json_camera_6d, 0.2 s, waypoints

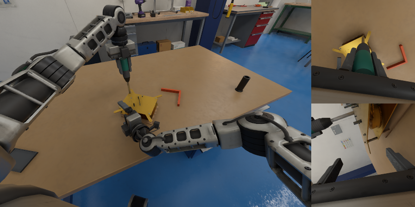R -142 48 518, -61 -42 67, 5 83 56, 107. L -145 -161 559, 0 71 71, 82 -40 40, 34. Base. Head 14 45. Camera 498, 0 -71 -71
{"right": {"position": [-0.142, 0.048, 0.518], "rotation": [0.789, -0.373, 0.488, 0.046, 0.828, 0.559], "gripper": 0.107}, "left": {"position": [-0.145, -0.161, 0.559], "rotation": [-0.566, -0.585, 0.580, 0.824, -0.400, 0.400], "gripper": 0.034}, "base": [0.000, 0.000, 0.000], "head": [0.239, 0.786]}

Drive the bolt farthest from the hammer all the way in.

{"right": {"position": [-0.142, 0.047, 0.518], "rotation": [0.789, -0.373, 0.489, 0.046, 0.829, 0.558], "gripper": 0.107}, "left": {"position": [-0.145, -0.168, 0.552], "rotation": [-0.568, -0.577, 0.586, 0.823, -0.400, 0.404], "gripper": 0.000}, "base": [0.000, 0.000, 0.000], "head": [0.238, 0.786]}
